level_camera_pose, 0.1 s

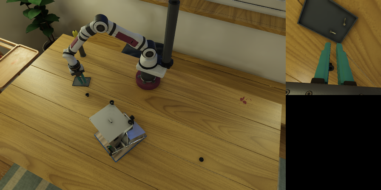R -401 1004 780, 8 100 -3, 93 -6 36, 12. Camera 1054, 0 83 56, 100 1 0
R400751445508600497593494536012

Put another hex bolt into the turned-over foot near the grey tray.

R399751446507600499586494550012
